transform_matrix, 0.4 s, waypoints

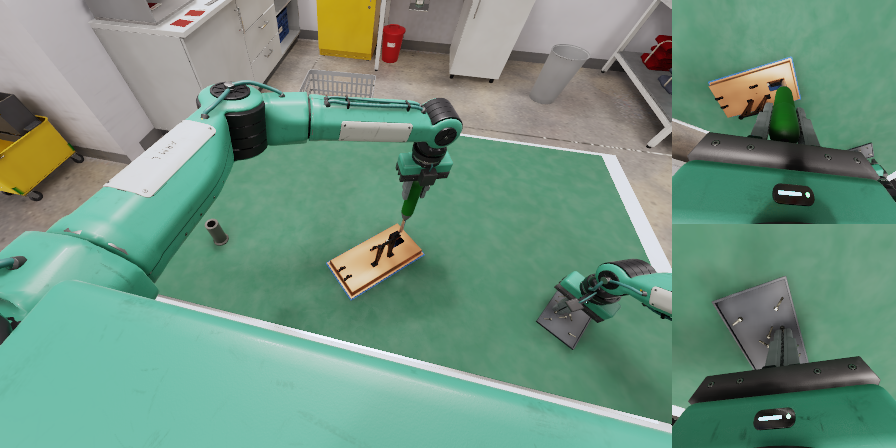R 505 -521 15, 0 0 -100, 66 75 0, 2. L 628 -68 233, 2 0 -100, 34 -94 1, 33. Base. Camera 127 14 768, 56 14 -82, 23 -97 0
right matrix: -0.752 0.659 0.001 0.505 0.659 0.752 0.002 -0.521 0.000 0.002 -1.000 0.015; gripper: 0.002
left matrix: 0.942 0.336 0.023 0.628 0.336 -0.942 0.002 -0.068 0.023 0.006 -1.000 0.233; gripper: 0.033
base: 0.000 0.000 0.000

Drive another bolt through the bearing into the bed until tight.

right matrix: -0.755 0.656 0.000 0.506 0.656 0.755 0.002 -0.521 0.001 0.002 -1.000 0.016; gripper: 0.000
left matrix: 0.942 0.336 0.024 0.628 0.336 -0.942 0.003 -0.067 0.023 0.005 -1.000 0.231; gripper: 0.023
base: 0.000 0.001 0.000
